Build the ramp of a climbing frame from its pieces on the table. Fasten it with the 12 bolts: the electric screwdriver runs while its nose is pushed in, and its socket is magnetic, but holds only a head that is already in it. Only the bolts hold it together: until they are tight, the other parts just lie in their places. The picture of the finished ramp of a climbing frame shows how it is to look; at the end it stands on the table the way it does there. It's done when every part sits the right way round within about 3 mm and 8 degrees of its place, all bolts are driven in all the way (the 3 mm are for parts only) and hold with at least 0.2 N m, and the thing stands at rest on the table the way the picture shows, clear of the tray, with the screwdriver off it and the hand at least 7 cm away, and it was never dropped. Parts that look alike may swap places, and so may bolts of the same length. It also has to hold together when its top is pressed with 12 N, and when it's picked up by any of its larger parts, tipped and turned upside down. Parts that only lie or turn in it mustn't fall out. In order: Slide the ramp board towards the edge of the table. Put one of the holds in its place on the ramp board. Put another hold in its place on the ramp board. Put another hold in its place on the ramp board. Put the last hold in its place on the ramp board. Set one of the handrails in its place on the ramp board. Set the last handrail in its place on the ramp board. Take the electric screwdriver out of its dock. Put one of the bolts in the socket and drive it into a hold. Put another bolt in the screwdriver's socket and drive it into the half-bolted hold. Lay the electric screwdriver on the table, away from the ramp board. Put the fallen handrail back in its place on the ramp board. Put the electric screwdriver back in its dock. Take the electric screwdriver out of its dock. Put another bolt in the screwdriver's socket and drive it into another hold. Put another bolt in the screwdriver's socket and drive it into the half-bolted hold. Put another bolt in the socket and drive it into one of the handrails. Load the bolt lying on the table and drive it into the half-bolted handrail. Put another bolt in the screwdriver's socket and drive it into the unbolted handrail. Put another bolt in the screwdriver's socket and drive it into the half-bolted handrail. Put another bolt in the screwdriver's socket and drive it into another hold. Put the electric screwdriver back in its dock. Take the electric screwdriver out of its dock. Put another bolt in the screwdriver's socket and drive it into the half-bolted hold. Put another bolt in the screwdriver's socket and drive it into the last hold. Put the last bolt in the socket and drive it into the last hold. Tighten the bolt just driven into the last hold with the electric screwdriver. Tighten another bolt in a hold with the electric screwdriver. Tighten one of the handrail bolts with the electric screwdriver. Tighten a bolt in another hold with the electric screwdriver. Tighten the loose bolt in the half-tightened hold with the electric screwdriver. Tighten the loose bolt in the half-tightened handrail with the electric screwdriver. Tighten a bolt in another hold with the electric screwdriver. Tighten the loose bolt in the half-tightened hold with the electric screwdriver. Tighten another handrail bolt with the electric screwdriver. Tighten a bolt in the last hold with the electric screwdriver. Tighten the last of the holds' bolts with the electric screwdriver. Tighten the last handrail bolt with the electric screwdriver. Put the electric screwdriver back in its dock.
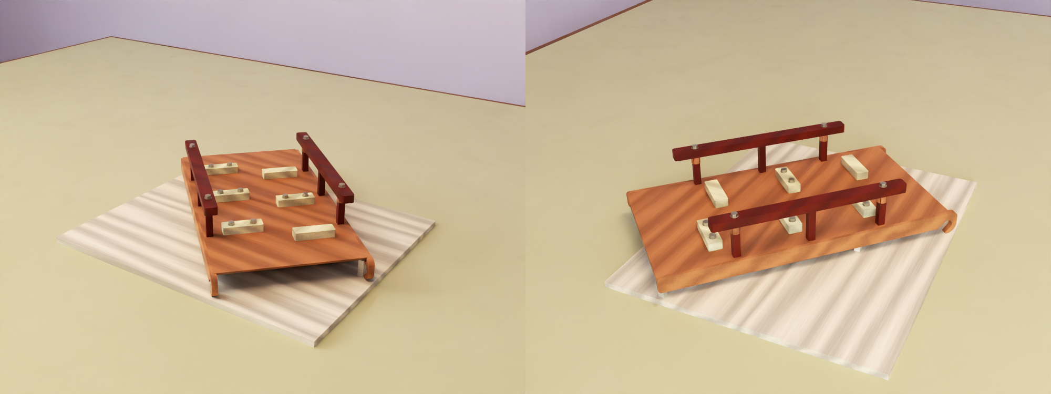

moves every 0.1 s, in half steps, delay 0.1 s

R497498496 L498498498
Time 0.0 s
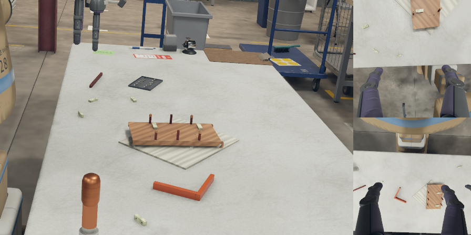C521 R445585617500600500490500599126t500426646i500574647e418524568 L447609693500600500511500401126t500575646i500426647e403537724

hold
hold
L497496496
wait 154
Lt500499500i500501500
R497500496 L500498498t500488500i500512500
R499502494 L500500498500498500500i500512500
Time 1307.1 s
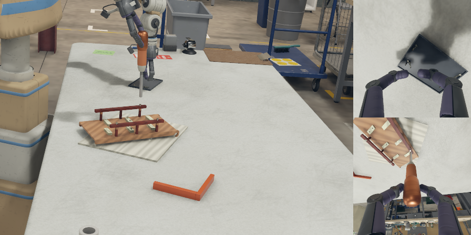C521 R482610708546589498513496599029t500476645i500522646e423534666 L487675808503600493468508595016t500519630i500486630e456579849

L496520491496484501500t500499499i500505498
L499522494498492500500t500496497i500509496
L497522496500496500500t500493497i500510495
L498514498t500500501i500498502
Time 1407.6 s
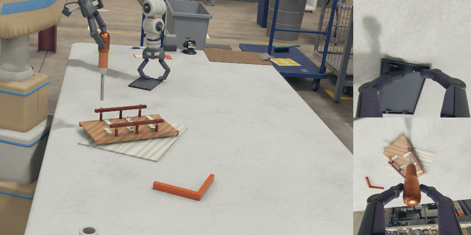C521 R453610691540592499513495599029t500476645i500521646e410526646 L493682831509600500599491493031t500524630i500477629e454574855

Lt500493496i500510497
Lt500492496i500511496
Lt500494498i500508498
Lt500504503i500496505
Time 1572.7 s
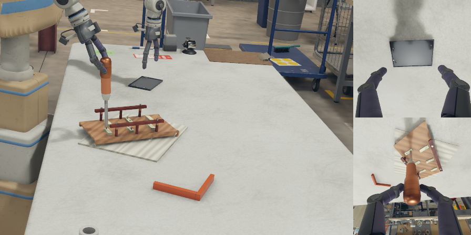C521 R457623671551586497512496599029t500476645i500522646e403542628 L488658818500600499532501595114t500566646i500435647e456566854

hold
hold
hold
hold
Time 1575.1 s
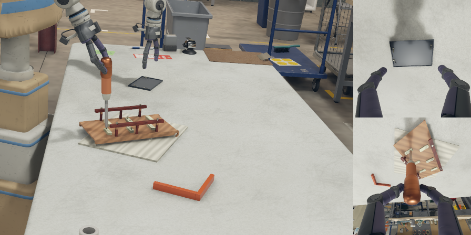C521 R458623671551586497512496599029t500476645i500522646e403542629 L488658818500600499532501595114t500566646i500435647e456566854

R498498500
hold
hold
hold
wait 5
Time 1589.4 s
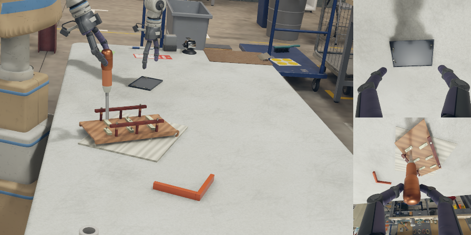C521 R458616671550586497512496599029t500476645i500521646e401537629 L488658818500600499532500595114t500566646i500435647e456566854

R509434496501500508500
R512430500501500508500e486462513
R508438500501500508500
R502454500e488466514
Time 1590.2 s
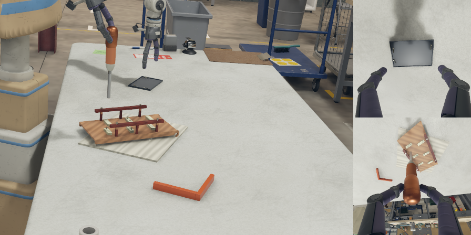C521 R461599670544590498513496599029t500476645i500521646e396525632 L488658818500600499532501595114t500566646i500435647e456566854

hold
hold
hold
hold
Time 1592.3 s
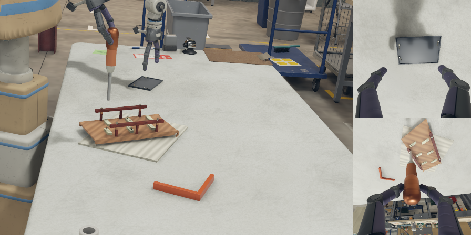C521 R462599665544590498513496599029t500476645i500521646e397525625 L489658812500600499532501595114t500566646i500435647e457566847

B521447499
Ri500467484 B524441499
B527436499
B527435500
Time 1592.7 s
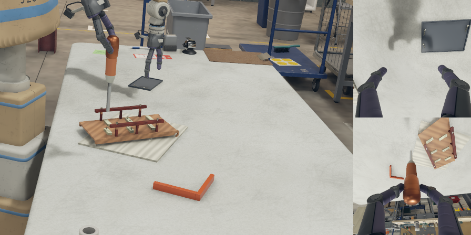C521 R464599641544590498513496599029t500476645i500521646e399525603 L492658789500600499533501595114t500566646i500435647e460566825

B527436499
B525439499
B525440499
B521448499
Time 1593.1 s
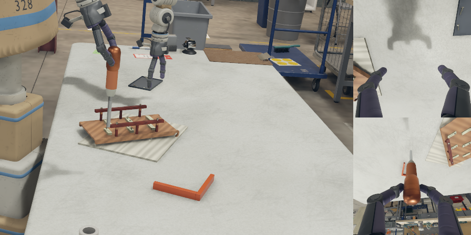C521 R468599609544590498513496599029t500476645i500521646e403525575 L496658757500600500533500595114t500566646i500435647e463566797

B519455499
B514465500
B510476500
B506486500
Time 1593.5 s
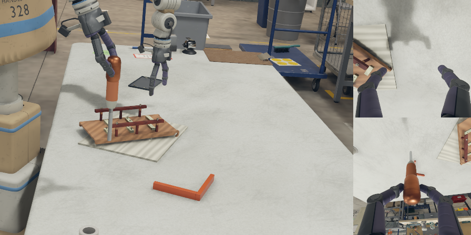C521 R470599591544590498513495599029t500476645i500521646e405525555 L498657739500600500533500594114t500566646i500435647e466566776

hold
hold
hold
hold
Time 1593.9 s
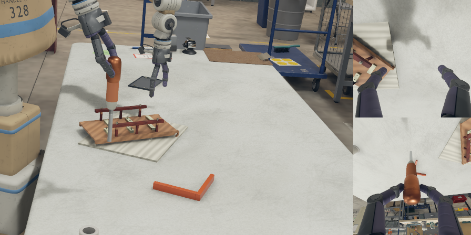C521 R470599589544590498513496599029t500476645i500521646e406525551 L499658736500600499533500594114t500566646i500435647e466566773

hold
hold
hold
hold
hold
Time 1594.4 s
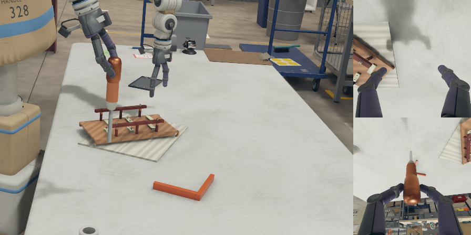C521 R471599589544590498513496599029t500476645i500521646e406525551 L499658736500600499533500594114t500566646i500435647e466566773

hold
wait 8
R495496497
R494496491
R492496471500502500500
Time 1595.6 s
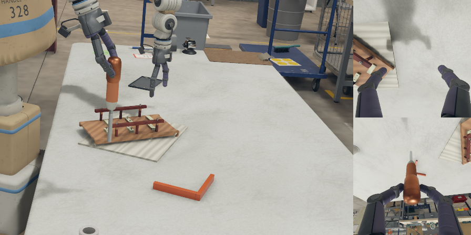C521 R470599588544590498513496599029t500476645i500521646e406525551 L499658736500600499533501594114t500566646i500435647e466566773

R490498449500504500500
R487500423500506500500
R487500411500508500500
R486500405500508500500
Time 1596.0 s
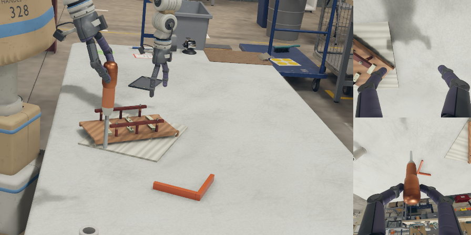C521 R469599577544590497516496599029t500476645i500521646e400528545 L499658736500600499533501594114t500566646i500435647e466566773

R483498401500508498500
R484496403500508498500e451520469
R483496401498508500500
R484496405498508500500
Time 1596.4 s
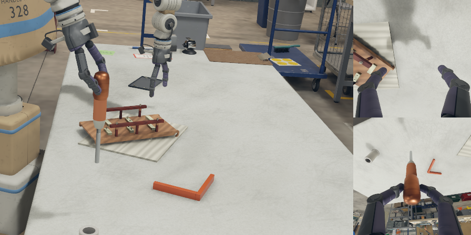C521 R466600557544590495522495597029t500476645i500521646e389533537 L499657736500600499533500594114t500566646i500435647e466566773

R482494406498508500500
R482494408500508498500
R482496408500508500500
R482498408498508500500
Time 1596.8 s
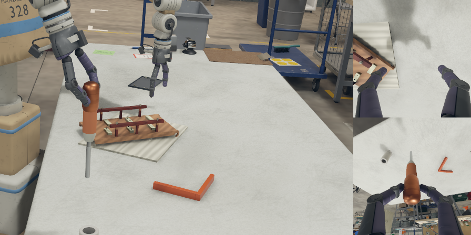C521 R463600537544590493527495596029t500476645i500521646e381538533 L499658736500600499533500594114t500566646i500435647e466566773

R485496409498508500500e487506496
R487496419498508498500
R489494433498506498500
R494496458498504500500
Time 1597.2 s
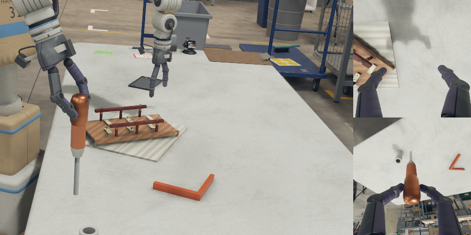C521 R460600518543590490532495595029t500476645i500521646e377540531 L499657736500600500533500594114t500566646i500435647e466566773

R498496480
R499494496
hold
hold
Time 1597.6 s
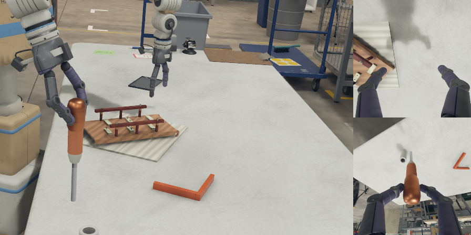C521 R460600514542590490533496594029t500476645i500521646e377540531 L499657736500600500533500594114t500566646i500435647e466566773

hold
hold
hold
hold
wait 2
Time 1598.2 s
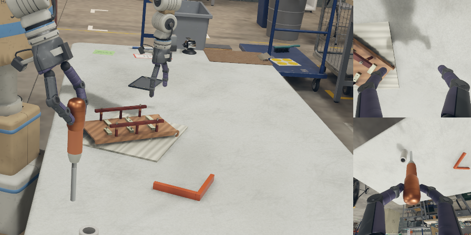C521 R460600514542590489533496594029t500476645i500521646e377540531 L499657736500600500533500594114t500566646i500435647e466566773

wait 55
R498496500
R502496498
R508496488
R519496474
R529496460
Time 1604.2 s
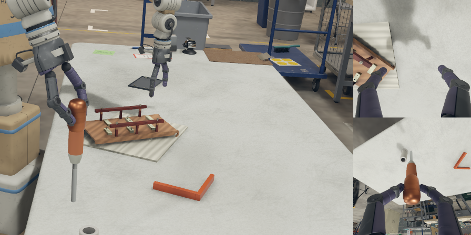C521 R461600513542590489533496594029t500476645i500521646e378540532 L499657736500600500533500594114t500566646i500435647e466566773

R534494453
R534498453
R527502460
R519508472
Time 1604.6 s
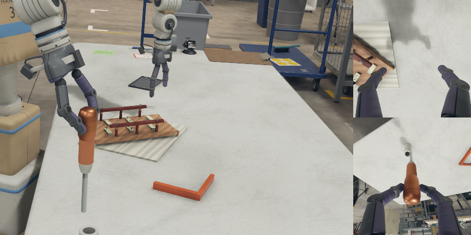C521 R468601503542590490533495594029t500476645i500521646e389539535 L499657736500600500533500594114t500566646i500435647e466566773

R508514486
R502512498
R498506500
hold
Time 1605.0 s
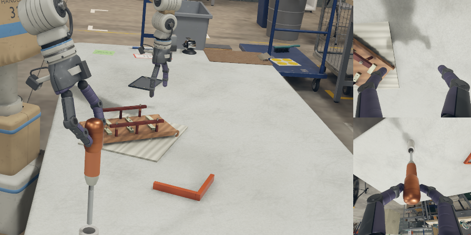C521 R471604499542590490533496594029t500476645i500521646e394540536 L499657736500600500533500594114t500566646i500435647e466566773

hold
R497496505
hold
hold
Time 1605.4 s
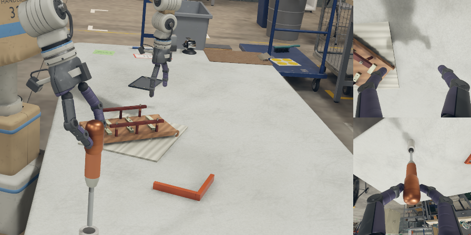C521 R471605499542590489533496594029t500476645i500521646e394541536 L499657736500600500533500594114t500566646i500435647e466566773

hold
hold
hold
R496496503
R496498503
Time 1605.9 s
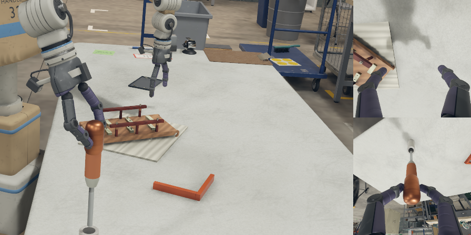C521 R471605499542590489533496594029t500476645i500521646e394541536 L499657736500600500533500594114t500566646i500435647e466566773

R495502505
R495504505
R495506505
R497506505
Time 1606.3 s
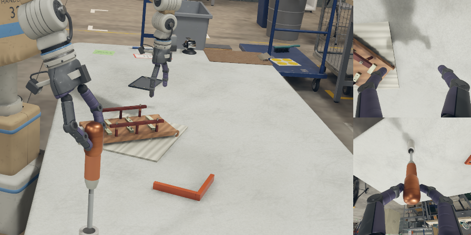C521 R471606499542590489533496594029t500476645i500521646e393541536 L499657736500600500533500594114t500566646i500435647e466566773

R497506505
R497504505
R496502503
hold
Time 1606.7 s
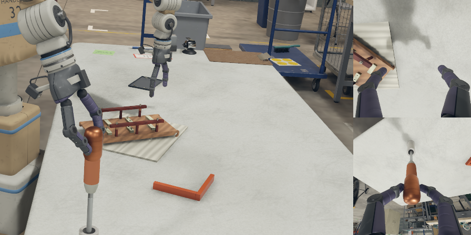C521 R470608499542590489533496594029t500476645i500521646e393543535 L499657736500600500533500594114t500566646i500435647e466566773

hold
hold
hold
hold
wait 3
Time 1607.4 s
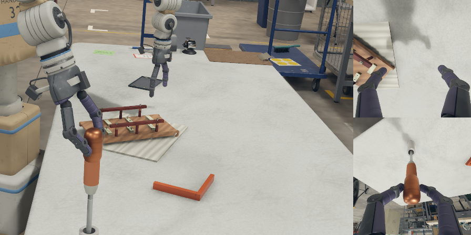C521 R470609499542590489533496594029t500476645i500521646e393543535 L499657736500600500533500594114t500566646i500435647e466566773

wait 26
R497498505
R497502505
R497512505
R499526504
R499538504
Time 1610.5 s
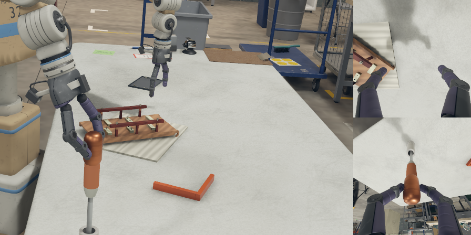C521 R470611499542590489533496594029t500476645i500521646e393544535 L499657736500600500533500594114t500566646i500435647e466566773

R498544502
R496544503
R494544503
R495540505
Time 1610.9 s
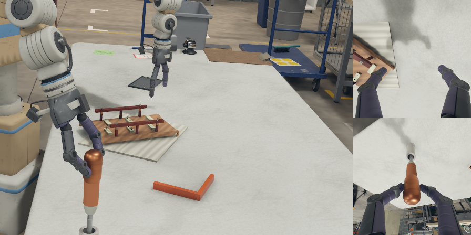C521 R471621499542590489533496594029t500476645i500521646e393548534 L499657736500600500533500594114t500566646i500435647e466566773

R497534505
R496522503
R496514501
R498508500
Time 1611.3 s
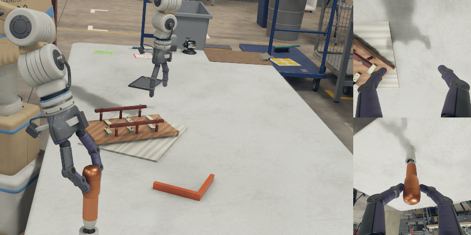C521 R470629499542590489533496594029t500476645i500521646e392552533 L499657736500600500533500594114t500566646i500435647e466566773

R498508502
R496508503
R498506502
R498504502
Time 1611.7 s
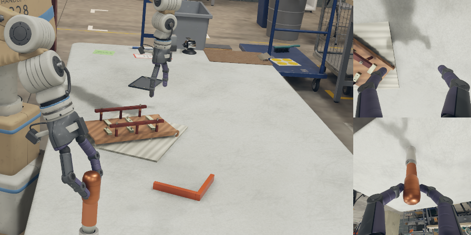C521 R470631499542590489533496594029t500476645i500521646e393554533 L499657736500600500533500594114t500566646i500435647e466566773

R498502502
hold
hold
hold
hold
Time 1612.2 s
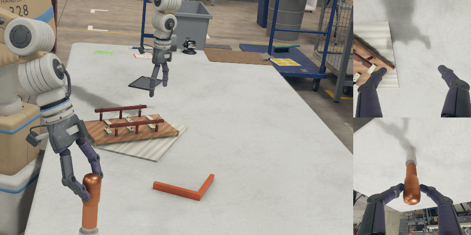C521 R471632499542590489533496594029t500476645i500521646e393555533 L499657736500600500533500594114t500566646i500435647e466566773

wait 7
R496498503t500520493i500473489
Rt500508498i500489497
Rt500499500i500501500
Rt500497500i500503500
Rt500496500i500503500
hold
Rt500499500i500503500
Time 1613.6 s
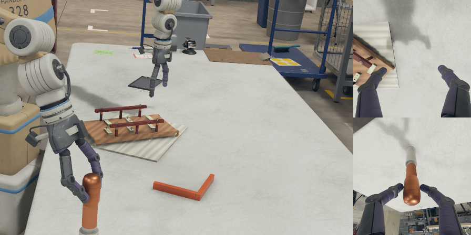C521 R470633499542590489533496594036t500472646i500525646e393555533 L499657736500600500533500594114t500566646i500435647e466566773

Ri500503500
Rt500496500i500506500
Rt500493500i500508500
R498496502i500507500
hold
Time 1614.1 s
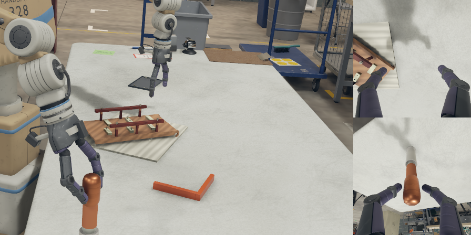C521 R470633499542590489533496594046t500468646i500531646e393555533 L499657736500600500533500594114t500566646i500435647e466566773

hold
hold
Rt500495500i500505500
R496494503t500494500i500506500
R494490503
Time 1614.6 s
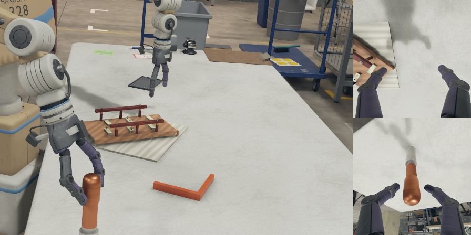C521 R471633499542590489533496594055t500464646i500536646e393555533 L499657736500600500533500594114t500566646i500435647e466566773

R489478504
R481466506
R475454507
R473446507
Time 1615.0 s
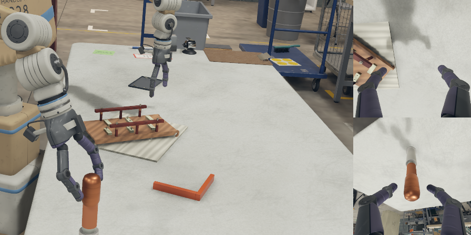C521 R469629499543590489533496594065t500459646i500540646e390553532 L499657736500600500533500594114t500566646i500435647e466566773

R469438510
R468430512
R468430512
R470434512
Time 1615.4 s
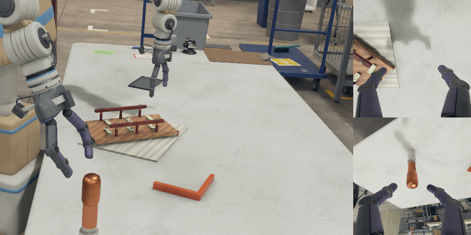C521 R463617501543590489533496594065t500459646i500540646e383549530 L499657736500600500533500594114t500566646i500435647e466566773

R477454508
R489476504
R494490503
hold
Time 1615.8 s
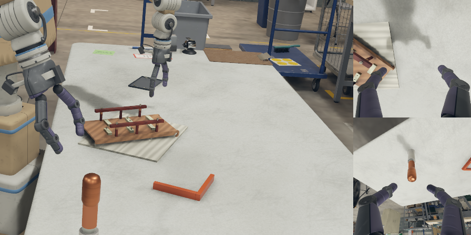C521 R459608502543590489533496594065t500459646i500540646e378546530 L499657736500600500533500594114t500566646i500435647e466566773

hold
hold
R498496502
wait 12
Rt500497500i500503500
R498498502
R498500502
R500508502498500502500
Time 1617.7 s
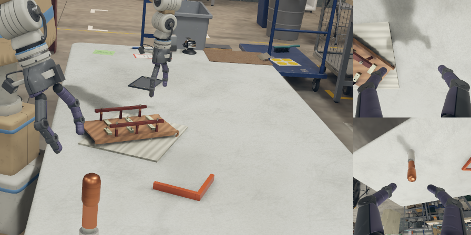C521 R459608502543590489533496594069t500457646i500542646e379546530 L499657736500600500533500594114t500566646i500435647e466566773

R503516504496500503500
R505520505496500503500
R505520505496500503500
R503514504
